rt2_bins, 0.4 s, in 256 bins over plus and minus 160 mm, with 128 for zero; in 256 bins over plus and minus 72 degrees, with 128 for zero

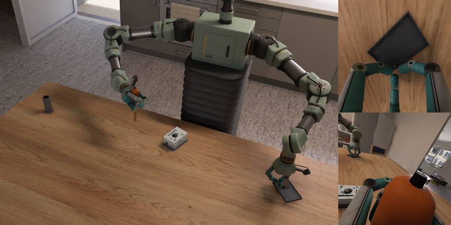R 516 -234 219, 62 79 3, 78 -61 -14, 0, tips 0 0 136, -15 -16 79, 1 -1 85. L 530 437 22, 0 0 -100, 89 46 0, 12, tips 0 17 129, 11 -6 128, -11 -7 128. Base. Camera 1637 313 1158, -74 -27 -61, -37 93 4

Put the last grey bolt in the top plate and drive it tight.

0 128 128 128 128 128 128 252 128 128 128 128 128 127 128 128 128 128 128 128 128 128 128 208 128 128 128 128 128 128 128 128 128 128 128 128
